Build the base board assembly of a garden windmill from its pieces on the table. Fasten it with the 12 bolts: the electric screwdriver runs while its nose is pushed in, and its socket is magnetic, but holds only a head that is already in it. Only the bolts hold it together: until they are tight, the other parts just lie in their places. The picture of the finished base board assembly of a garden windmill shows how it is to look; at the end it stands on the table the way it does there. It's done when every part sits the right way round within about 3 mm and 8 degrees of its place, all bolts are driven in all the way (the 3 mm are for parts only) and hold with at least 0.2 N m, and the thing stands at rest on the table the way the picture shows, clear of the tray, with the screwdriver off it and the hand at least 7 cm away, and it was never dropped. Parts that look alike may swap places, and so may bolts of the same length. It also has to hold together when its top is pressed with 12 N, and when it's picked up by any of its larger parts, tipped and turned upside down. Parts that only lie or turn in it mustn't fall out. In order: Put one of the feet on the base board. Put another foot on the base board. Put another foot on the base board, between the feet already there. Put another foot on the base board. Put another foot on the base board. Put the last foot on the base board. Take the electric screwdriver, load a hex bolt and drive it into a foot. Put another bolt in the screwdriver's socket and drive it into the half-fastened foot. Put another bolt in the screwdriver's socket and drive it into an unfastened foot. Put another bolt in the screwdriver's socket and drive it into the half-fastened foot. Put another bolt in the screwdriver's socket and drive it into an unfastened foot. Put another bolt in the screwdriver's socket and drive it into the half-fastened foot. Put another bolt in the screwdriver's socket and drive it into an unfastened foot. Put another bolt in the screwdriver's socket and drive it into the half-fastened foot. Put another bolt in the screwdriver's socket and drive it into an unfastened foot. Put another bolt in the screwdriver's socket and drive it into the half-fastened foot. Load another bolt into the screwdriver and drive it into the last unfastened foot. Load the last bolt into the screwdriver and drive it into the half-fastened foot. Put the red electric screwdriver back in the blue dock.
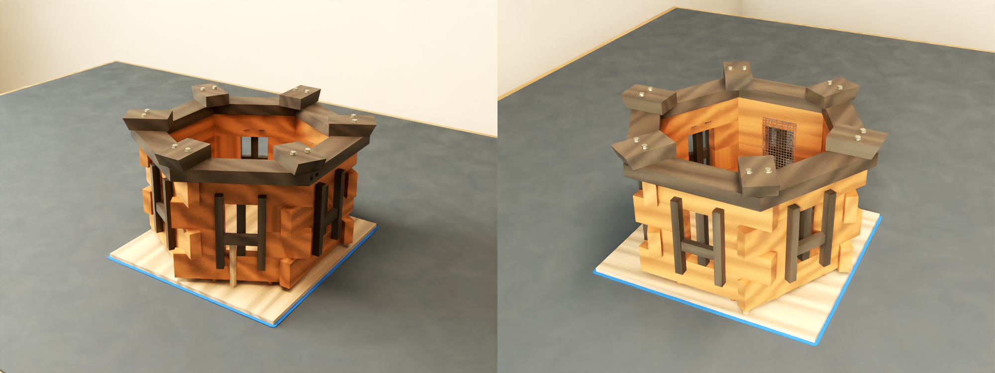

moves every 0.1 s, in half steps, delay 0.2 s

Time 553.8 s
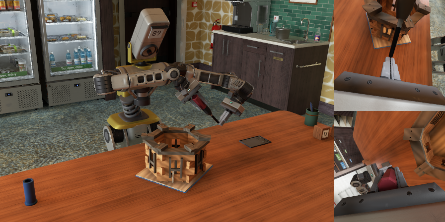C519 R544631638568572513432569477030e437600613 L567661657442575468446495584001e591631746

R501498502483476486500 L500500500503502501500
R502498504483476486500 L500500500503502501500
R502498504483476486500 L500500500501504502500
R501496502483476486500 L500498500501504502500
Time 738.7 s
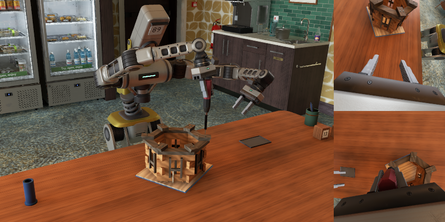C519 R547613618522595479432500426030e465578633 L591649672438574475452489587060e592618749

R498502501500514500500
R498500501500514500500
R499498498500514500500
R499498498500516500500
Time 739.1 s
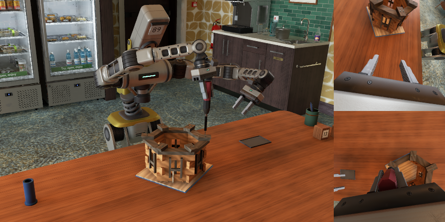C519 R547614617521595478428500431030e465578633 L591649672438574475452489587060e592618749

R500498500500516500500
R498498501500516500500
R498500501500516500500
R496500502500514500500
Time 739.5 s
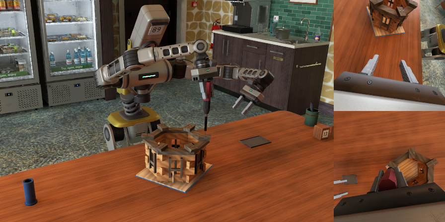C519 R547614617518595476420500440030e466578635 L591649672438574475452489587060e592618749

R496498502500514500500
R497498499500516500500
R497500499500516500500
R500502500500516500500
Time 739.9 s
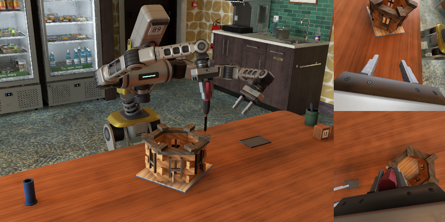C519 R546615617516595474414500450030e467577636 L591649672438574475452489587060e592618749

R500500500500512500500
hold
hold
R501498502500500500500
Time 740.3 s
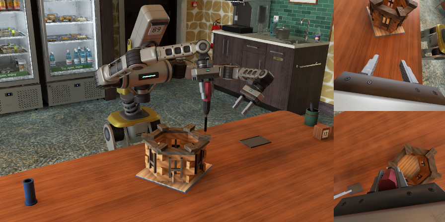C519 R546615617512595472408500460030e469577637 L591649672438574475452489587060e592618749

hold
hold
hold
R498498501
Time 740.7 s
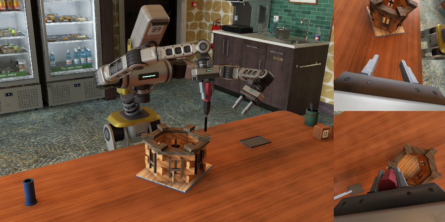C519 R546615617512595472408500460030e469577637 L591649672438574475452489587060e592618749

hold
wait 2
R500498500
R500504500
R500514500
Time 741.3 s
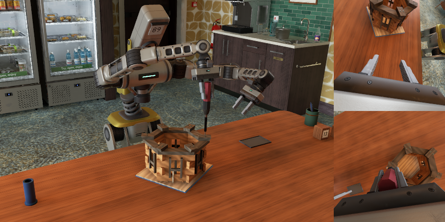C519 R546615617512595472408500460030e469577637 L591649672438574475452489587060e592618749

R500514500e498500501
R498510501 Le500492500
R499506503e500500500
R500506500 Le500496500
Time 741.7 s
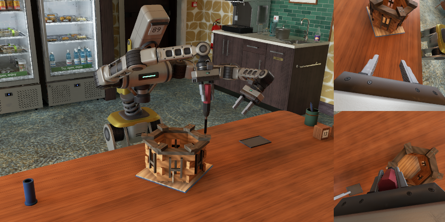C519 R546618617512595472408500460030e469578637 L591649672438574475452489587060e592618749

R502510499e502510499
R500516500 Le500494500
R500516500e499512498
Le502494499
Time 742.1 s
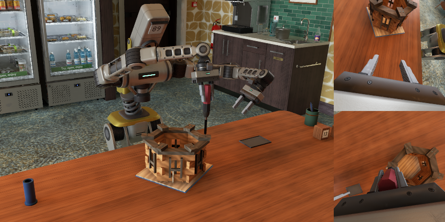C519 R546619617512595472408500460030e468577636 L591649672438574475452489587060e592618749

hold
R502512499
hold
hold
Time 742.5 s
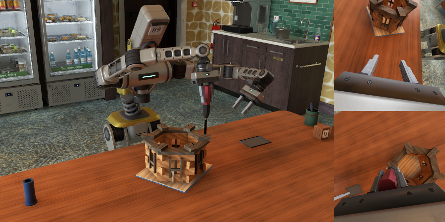C519 R546619617512595472408500460030e468578636 L591649672438574475452489587060e592617749

hold
hold
hold
R500512500
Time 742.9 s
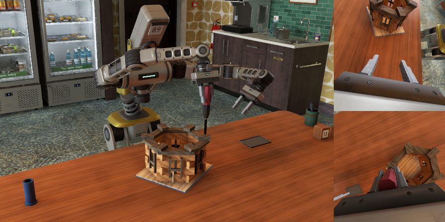C519 R546619617513595472408500460030e468578636 L591649672438574475452489587060e592617749

hold
hold
R502512499
hold
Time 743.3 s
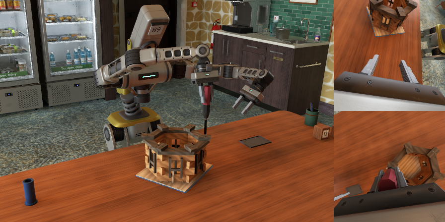C519 R546619617513595472408500460030e468578636 L591649672438574475452489587060e592617749

hold
hold
hold
hold
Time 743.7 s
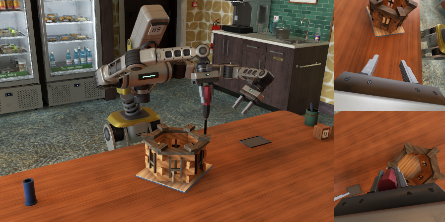C519 R546620617513595472408500460030e468578636 L591649672438574475452489587060e592617749

R502512499
hold
hold
hold
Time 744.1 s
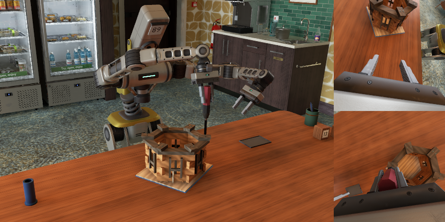C519 R546620617512595472408500460030e468578636 L591649672438574475452489587060e592617749

hold
hold
R500512500
hold
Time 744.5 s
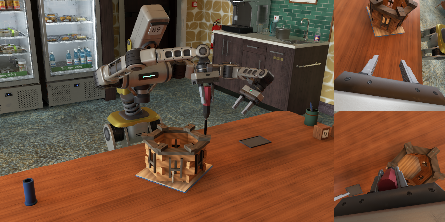C519 R546620617512595472408500460030e468578636 L591649672438574475452489587060e592617749

hold
hold
hold
hold
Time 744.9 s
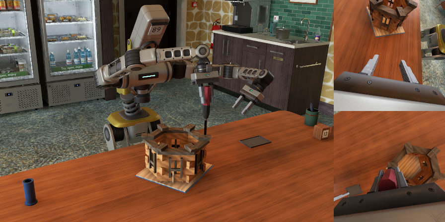C519 R546620617513595472408500460030e468578636 L591649672438574475452489587060e592617749

hold
hold
hold
R502512499
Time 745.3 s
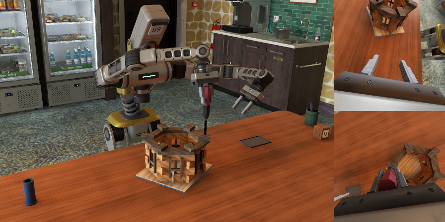C519 R546620617513595472408500460030e468578636 L591649672438574475452489587060e592617749

hold
hold
hold
hold
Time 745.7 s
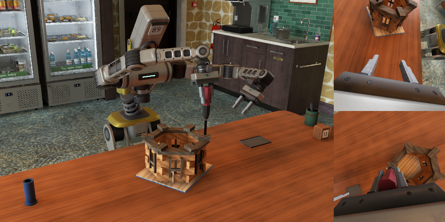C519 R546620617512595472408500460030e468578636 L591649672438574475452489587060e592617749

hold
hold
hold
R500512500
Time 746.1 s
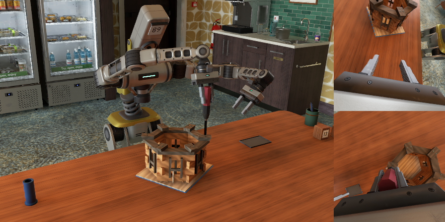C519 R546620617512595472408500460030e468578636 L591649672438574475452489587060e592617749

hold
hold
hold
hold
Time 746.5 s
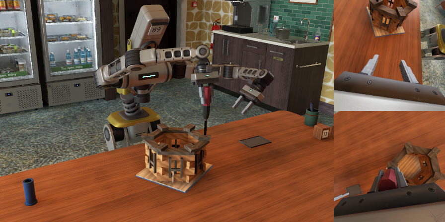C519 R546620617513595472408501460030e468578636 L591649672438574475452489587060e592617749

hold
hold
hold
hold
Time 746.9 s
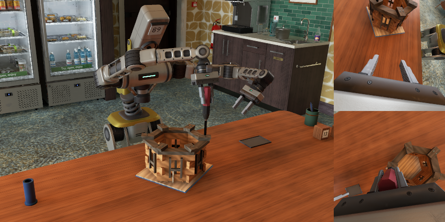C519 R546621617513595472408500460030e468578636 L591649672438574475452489587060e592617749

hold
hold
hold
hold
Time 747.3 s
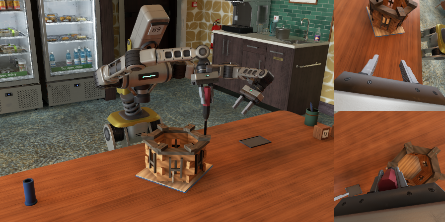C519 R546621617513595472408500460030e468578636 L591649672438574475452489587060e592617749

hold
R502512499
hold
hold
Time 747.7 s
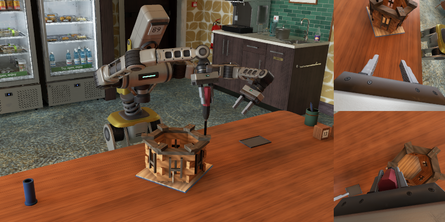C519 R546621617513595472408500460030e468578636 L591649672438574475452489587060e592617749

hold
hold
hold
hold
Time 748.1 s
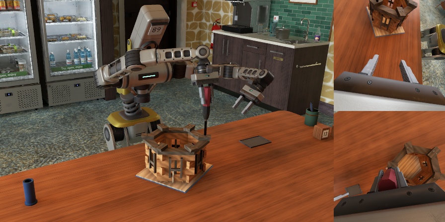C519 R546621617512595472408500460030e468578636 L591649672438574475452489587060e592617749

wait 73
R500510500
R500506500
R502498499
R502490499
R500480500
R498466501 L500500500
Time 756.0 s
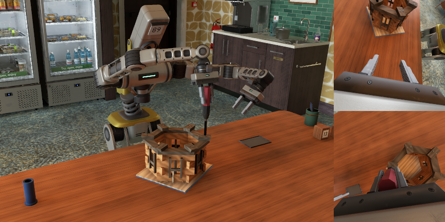C519 R546620617512595472408500460030e468578636 L591649672438574475452489587060e592617749

R493458499500502500500
R479466492500506500500
R460474485500510500500
R438480476500514500500
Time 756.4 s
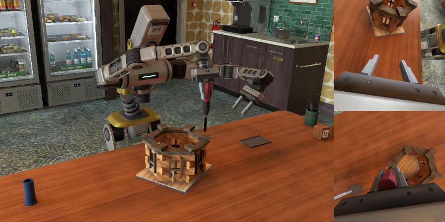C519 R545614617512595472408500461030e469576638 L591649672438574475452489587060e592617749

R420486469500518500500
R407494466500520500500
R402498464500522500500
R402500464501522502500
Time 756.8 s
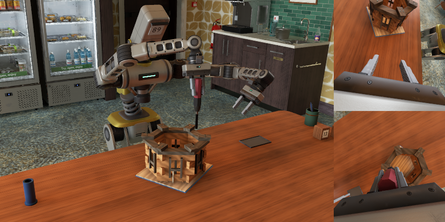C519 R533610612509595471404500471030e457572632 L591649672438574475452489587060e592617749

R402502464501522502500
R401502462500522500500e416498484
R401504462500524500500
R402504464501524502500
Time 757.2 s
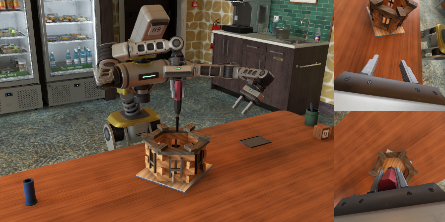C519 R511611604504595470401500487030e438571624 L591649672438574475452489587060e592617749

R404504463501522502500
R404504463500522500500e424510497
R402506464500522500500
R405506465500522500500
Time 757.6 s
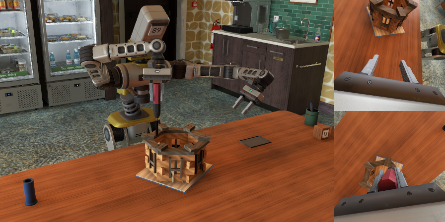C519 R489612595499595470400500504030e420573622 L591649672438574475452489587060e592617749

R406508464501522502500
R405508466501522502500
R404508467500522500500e435520512
R405508465500522500500
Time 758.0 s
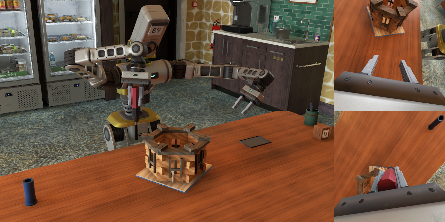C519 R467614587494595470402500521030e403577623 L591649672438574475452489587060e592617749

R406510464500522500500
R405512465500522500500
R404512463500524500500
R404512463500524500500
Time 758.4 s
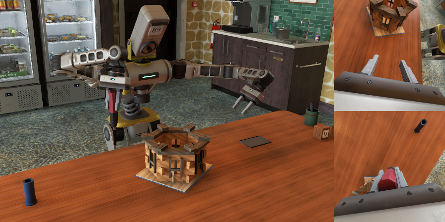C519 R446616580489595472407500538030e390583625 L591649672438574475452489587060e592617749

R405514465501522502500e464524517
R405512465499522503500
R405512465498522501500
R405514465500522500500
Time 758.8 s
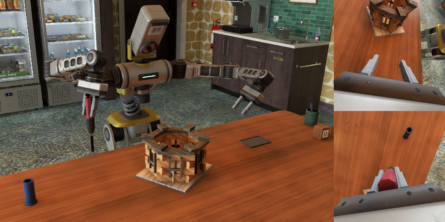C519 R424620572484596475415500553030e380590629 L591649672438574475452489587060e592617749

R405516466500522500500
R408516467500522500500
R408518467498522501500
R407518466498522501500e495504504
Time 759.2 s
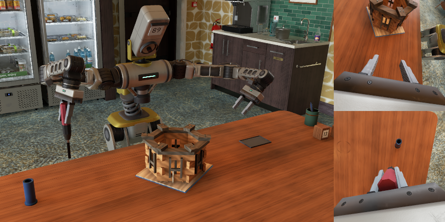C519 R403623564480595478426500567030e374595631 L591649672438574475452489587060e592617749

R409520465501522502500
R416522466498520501500
R427528470498518501500
R442538478500514500500
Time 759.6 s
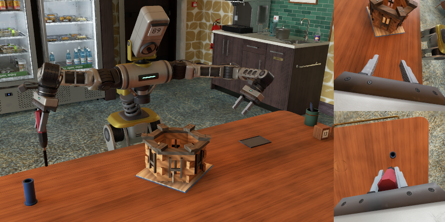C519 R382628557476596482439500579030e373597632 L591649672438574475452489587060e592618749

R462546484498508501500
R482554490498504501500
R496560495
R502562499
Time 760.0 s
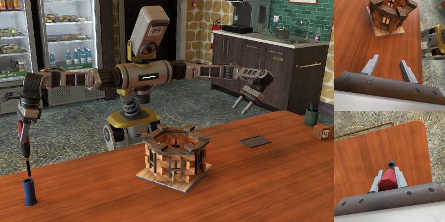C519 R368637552474595484447500585030e374599630 L591649672438574475452489587060e592618749

R503560501
R501554502
R501546502
R501536502
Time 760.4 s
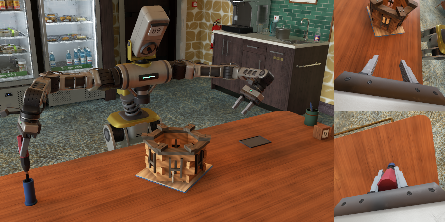C519 R368651551474595484448500585030e372604631 L591649672438574475452489587060e592618749

R503528501
R502520499
R500514500
R500508500
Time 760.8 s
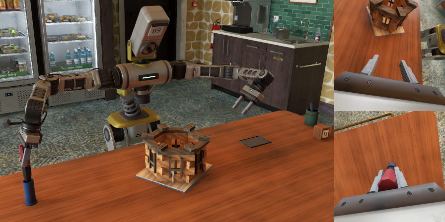C519 R368661551474595484448500585030e372606631 L591649672438574475452489587060e592618749

R501504502
hold
hold
hold
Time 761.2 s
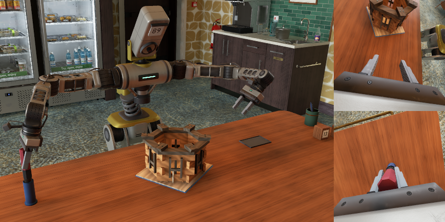C519 R368663551474595484448500585030e372607631 L591649672438574475452489587060e592618749

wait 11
R500500500500500500528
hold
hold
R500502500
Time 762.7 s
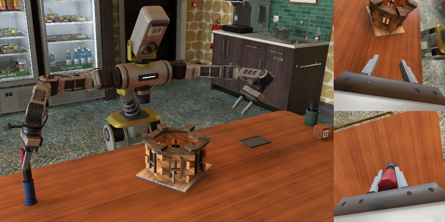C519 R368663551474595484448500585044e372607631 L591649672438574475452489587060e592618749

hold
hold
R501496502
R506490504500500500505
